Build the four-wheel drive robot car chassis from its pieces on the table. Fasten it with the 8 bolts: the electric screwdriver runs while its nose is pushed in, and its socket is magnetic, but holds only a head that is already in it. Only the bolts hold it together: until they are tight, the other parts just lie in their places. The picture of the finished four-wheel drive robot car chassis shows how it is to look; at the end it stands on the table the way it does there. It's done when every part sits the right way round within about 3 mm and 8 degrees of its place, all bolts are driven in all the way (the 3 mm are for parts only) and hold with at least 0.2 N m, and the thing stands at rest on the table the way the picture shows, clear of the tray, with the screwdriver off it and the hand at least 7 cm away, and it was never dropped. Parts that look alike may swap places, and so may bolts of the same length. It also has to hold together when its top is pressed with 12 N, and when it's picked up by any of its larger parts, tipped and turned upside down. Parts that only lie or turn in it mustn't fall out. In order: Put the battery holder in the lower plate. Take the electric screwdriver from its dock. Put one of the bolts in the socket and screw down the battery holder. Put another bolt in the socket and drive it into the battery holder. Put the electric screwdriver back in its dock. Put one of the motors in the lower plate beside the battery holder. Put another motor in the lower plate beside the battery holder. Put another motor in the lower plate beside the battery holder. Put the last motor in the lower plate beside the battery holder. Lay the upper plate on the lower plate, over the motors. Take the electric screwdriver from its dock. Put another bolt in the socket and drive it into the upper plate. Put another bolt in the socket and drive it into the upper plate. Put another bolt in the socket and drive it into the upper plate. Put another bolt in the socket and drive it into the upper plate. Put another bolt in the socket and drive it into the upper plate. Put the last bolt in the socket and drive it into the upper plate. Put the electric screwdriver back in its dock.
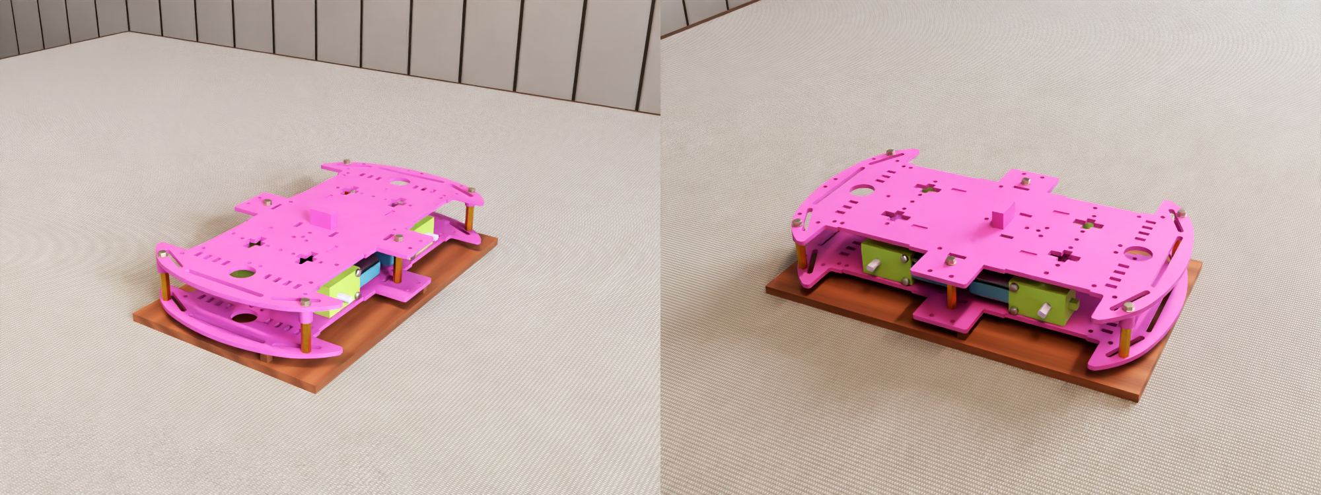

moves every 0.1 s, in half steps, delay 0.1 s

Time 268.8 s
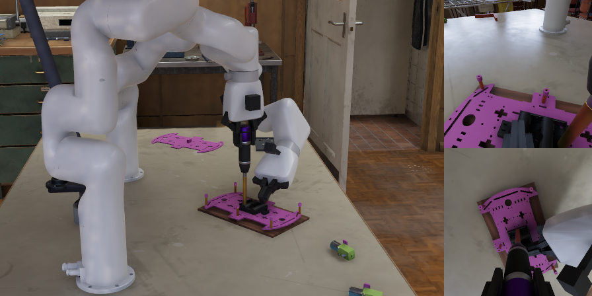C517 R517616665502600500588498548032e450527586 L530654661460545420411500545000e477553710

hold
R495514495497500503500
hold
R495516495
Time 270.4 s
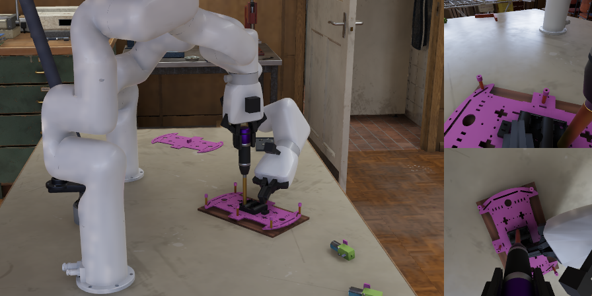C517 R517618665502600500588498548032e450527586 L530654661460545420411500545000e477553710

hold
R495518495
hold
hold
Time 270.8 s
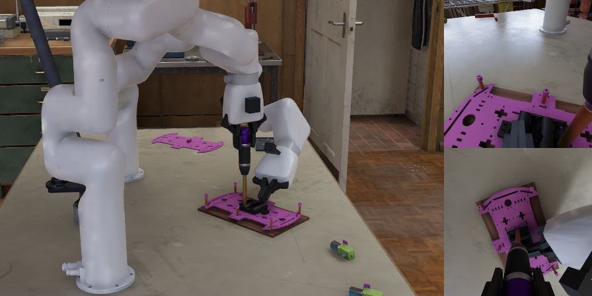C517 R517618665502600500588498548032e450527587 L530654661460545420411500545000e477553710

hold
hold
R495518495
hold
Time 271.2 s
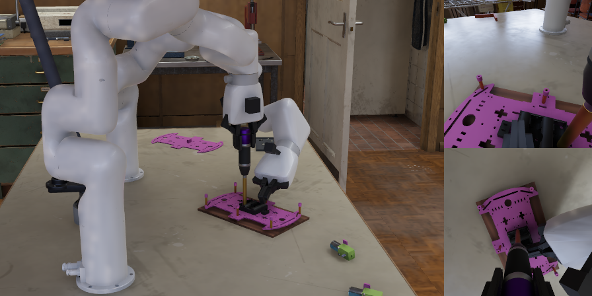C517 R517618665502600500588498548032e450527587 L530654661460545420411500545000e477553710

hold
hold
R495518495
hold
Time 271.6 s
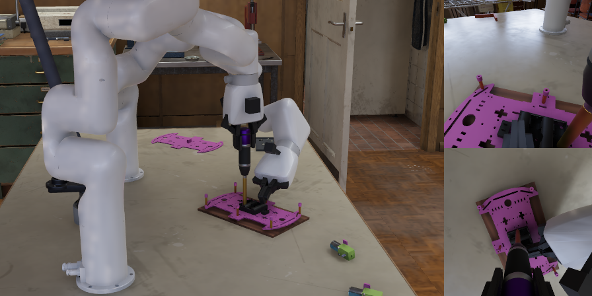C517 R517618665502600500587498549032e450527587 L530654661460545420411500545000e477553710

hold
hold
hold
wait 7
Re512500495
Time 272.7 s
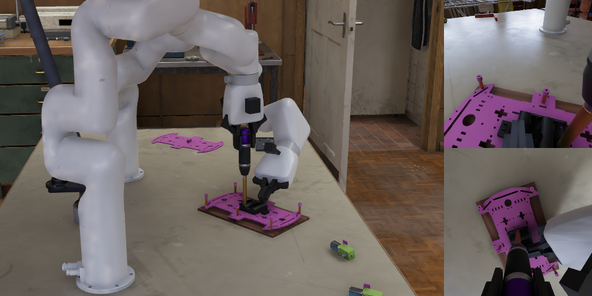C517 R517618665502600500588498548032e450527587 L530654661460545420411500545000e477553710

hold
hold
hold
hold
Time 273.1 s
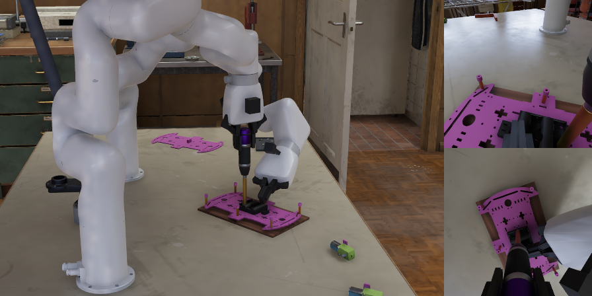C517 R517618665502600500588498548032e451527586 L530654661460545420411500545000e477553710

hold
hold
hold
hold
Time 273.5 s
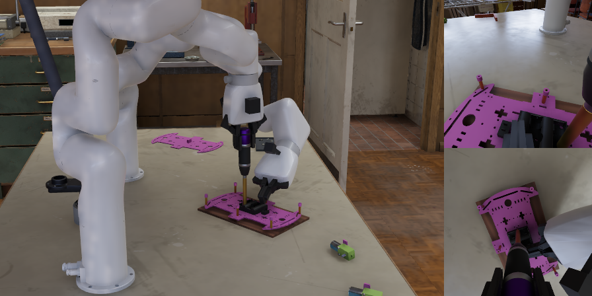C517 R517618665502600500588498548032e451527586 L530654661460545420411500545000e477553710

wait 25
R495516495
R495512495
R497506497
R499500498
R499494498
R498484499
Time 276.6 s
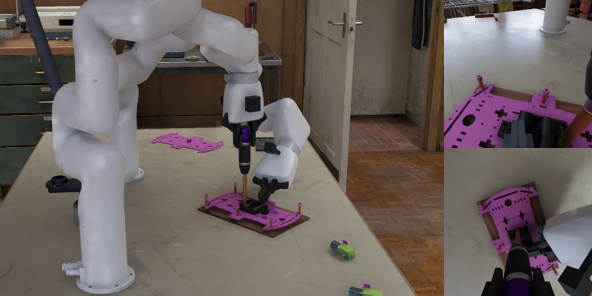C517 R517617665502600500588498548032e451527586 L530654661460545420411500545000e477553710

R498468499
R499450502 L500498500
R500444500 L500488500
R502454501 L500480500
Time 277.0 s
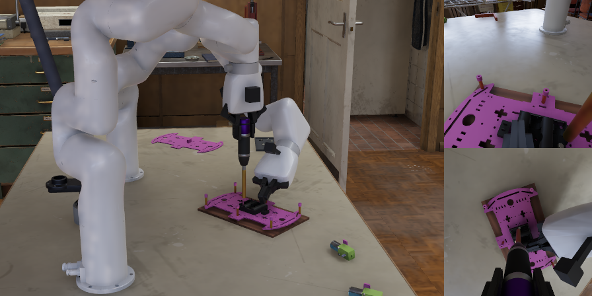C517 R517608665501600499588500548032e450527585 L530653661459545421411500545000e477552710

R502470499 L502480499501500498500
R500498500 L500500500500500500500
hold
hold
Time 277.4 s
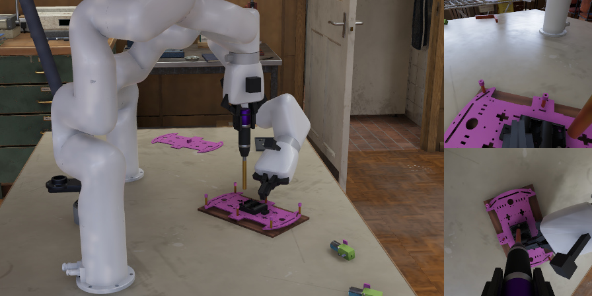C517 R517606665500600499588500548032e450527585 L530652661460546421411500545000e476552710

hold
hold
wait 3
R500496500 L500498500
R500490500 L500494500
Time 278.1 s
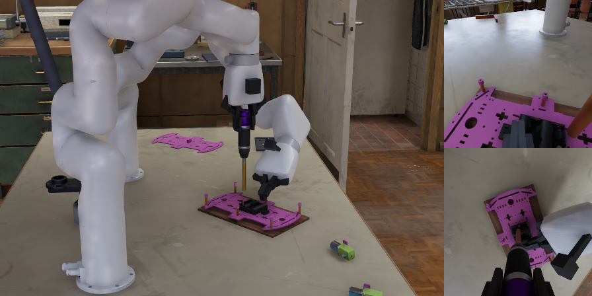C517 R517606665501600499588500548032e450527585 L530652661460545421411500545000e476552711

R500484500 L500492500
hold
hold
hold
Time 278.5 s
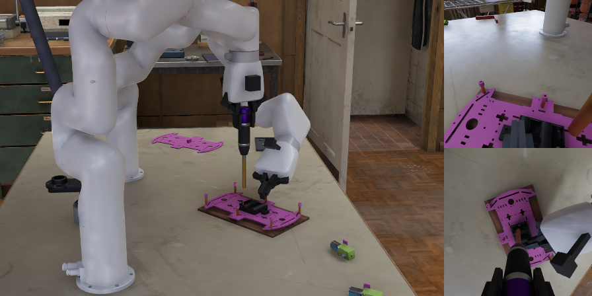C517 R517604665501600499588500548032e449527584 L530651661460545421411500545000e476551711

hold
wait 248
R501496496 L501496502
R504492486 L505488512502500501500
R505486472 L509476529508498502514
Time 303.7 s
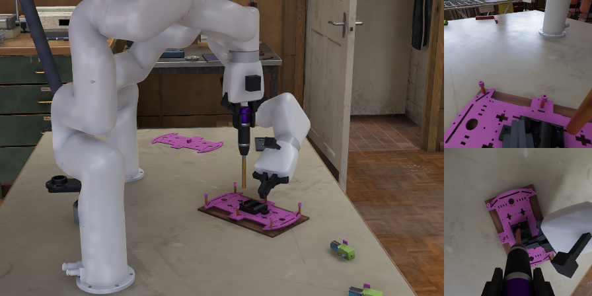C517 R517603664501600499588500548032e449526584 L530649662460546421411500545000e476550711

R504480452 L509464552519496505509
R503476441 L501462566533494509500
R505472441 L490470570548488513500
R504478453 L478482569559482513500
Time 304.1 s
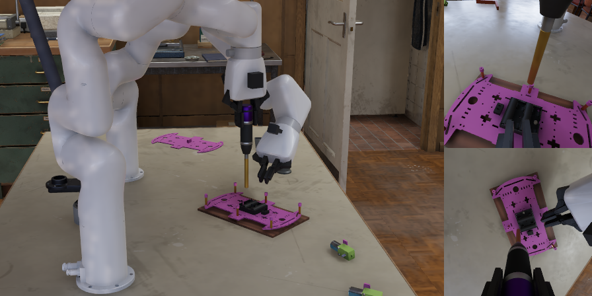C517 R518598651501600500588500548032e443525577 L530642677461564434408481535008e468542715

R502484469 L473484570561480512500e433456505
R503490482500502500500 L474480574561476510500
R502496492 L474480576563474506500
L478480577562472502500
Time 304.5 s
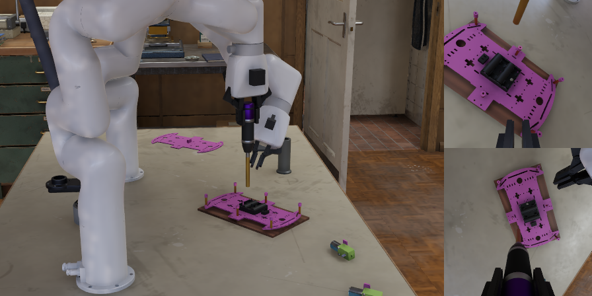C517 R519597647501600500588499548032e441525575 L525638692466584457406466508008e453533719

L480482577558470501500
L482484582556466498500
L485488587555460496500
L487490590552458493500
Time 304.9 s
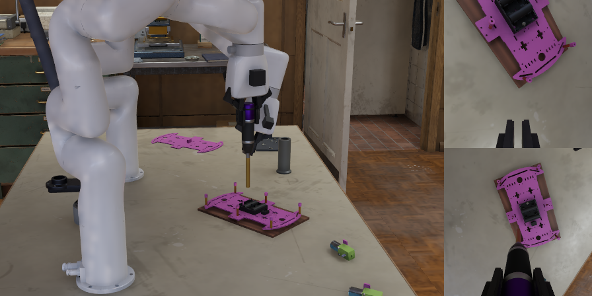C517 R519597647501600500588500548032e441525575 L521634712475596490411473464008e442527730

L488490594550456492500
L494490600548452492500
L499496597543452493500
L505500600539452492500
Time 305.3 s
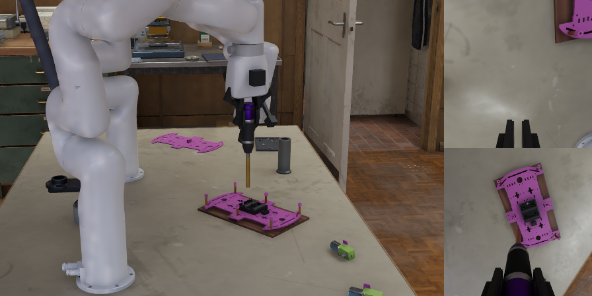C517 R519597647501600500588500548032e441525575 L520633731480597512427493433008e437526739

L508504601536452491500
L511506600532450490500
L511508598528450487500
L514510595523452485500
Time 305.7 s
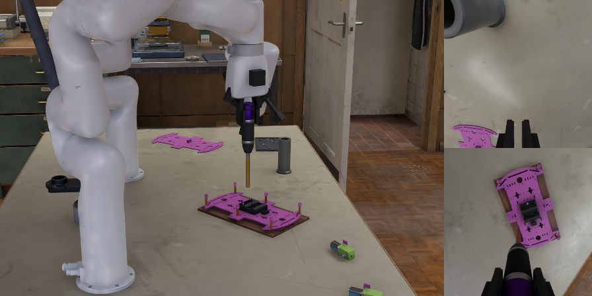C517 R519597648501600499588500548032e441525575 L522634753480594527457516411008e440526737

L519514600519452484500e531508469
L524514597515454483500
L529512594511452482500
L531512593505452481500
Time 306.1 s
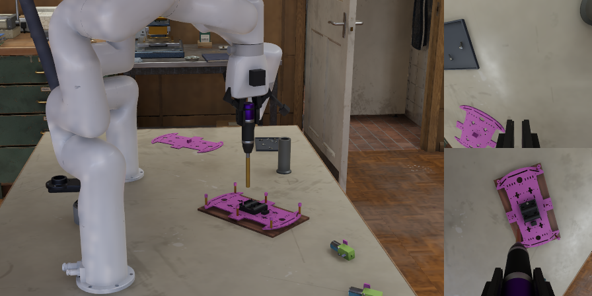C517 R519597648501600500588500548032e441525575 L528637777480594529500530405008e449529729

L534516590499452481500
L537518588492452483500
L540518585488452484500
L541518581483452485500
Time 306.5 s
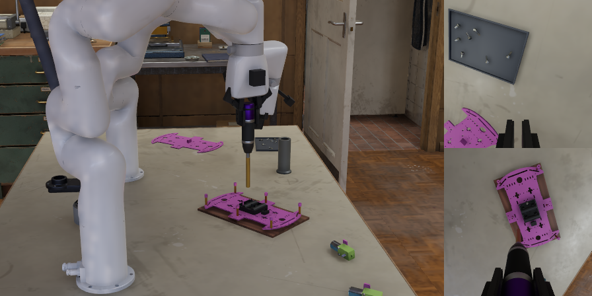C517 R519597647501600500588499548032e441525575 L535640794482597519534524409008e465537728

L543520580479452486500
L546522578476452488500
L544522576475452491500
L539530564477458494500
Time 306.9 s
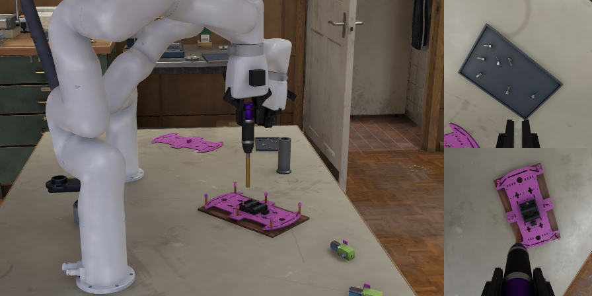C517 R519597647501600500588499548032e441525575 L544645811487599497566507426008e481550741

L526542544485472496500
L515548521493486496500
L509536504497496497500
L503520505
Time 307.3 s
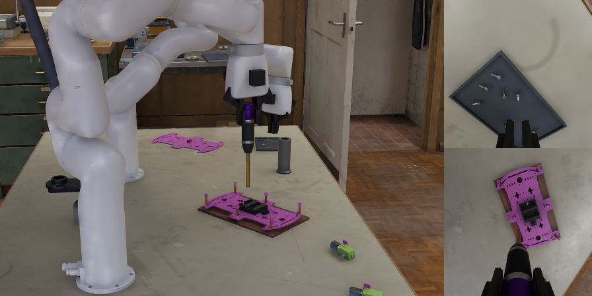C517 R519597648501600500588500548032e441525575 L548654818489599488576500436008e487558750

hold
L501502498
hold
hold
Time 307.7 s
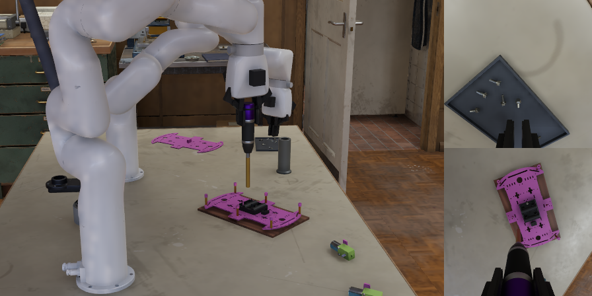C517 R519597647501600500588500548032e441525575 L548655818490599488576500435008e487559751

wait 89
L500504500
L500510500
L500520500500498500500e509512496
L500526500
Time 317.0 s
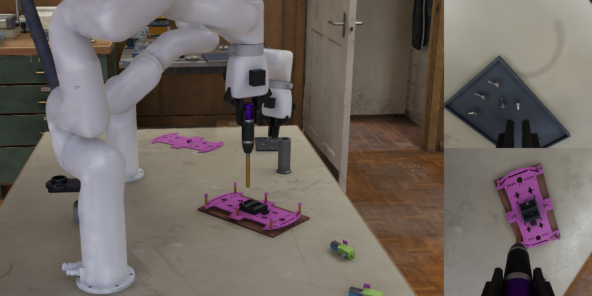C517 R519597647501600500588500548032e441525575 L548657818490599488577500436008e488560750

L500526500
L500518500
L500514500
L498510499
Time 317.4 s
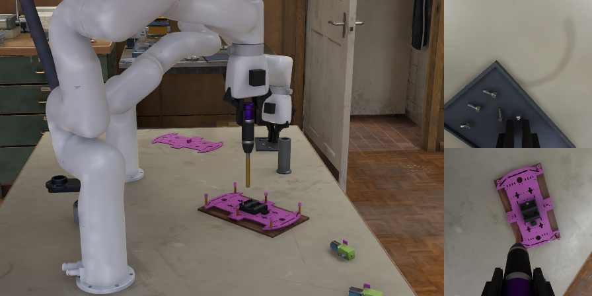C517 R519597648501600500588500548032e441525575 L548662818490599488577500436008e489562750

L498506499
hold
L498504499500500500495
hold
hold
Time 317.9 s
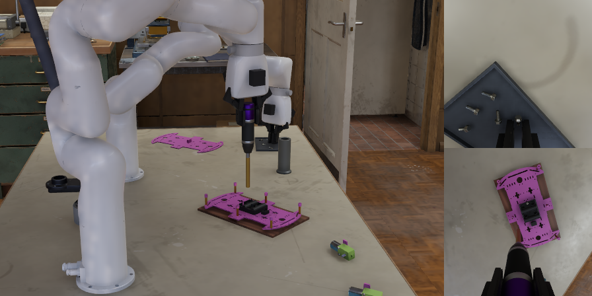C517 R519597648501600500588500548032e441525575 L548662818491599488577500436006e489562750

hold
L501502498500500500494
hold
hold
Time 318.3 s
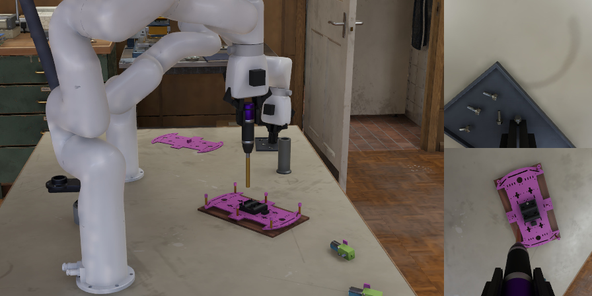C517 R519597648501600500588500548032e441525575 L548662818490599488577500436002e489562750

hold
hold
hold
hold
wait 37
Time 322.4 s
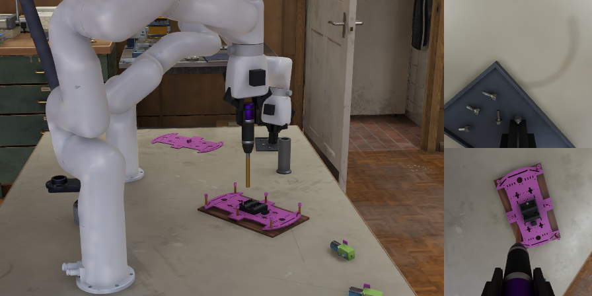C517 R519597648501600500588500548032e441525575 L548662818490599488577500436002e489562750

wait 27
L500502500
hold
hold
hold
hold
hold
hold
hold
hold
hold
hold
hold
hold
hold
hold
hold
R501496504500504500500 L500496500
R505496512500512500500 L498484499
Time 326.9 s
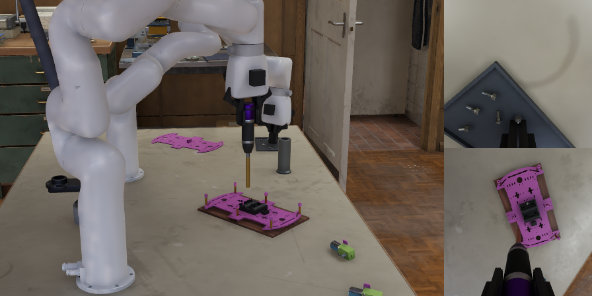C517 R519596648501600500589500545032e441525575 L548662817490599488577500436002e489562750

R510496525500526500500 L492466490497506497500
R516496540500542500500 L480452472489516493500
R521494553500556500500 L466456450484526490500
R526494559500562500500 L454472432479536486500
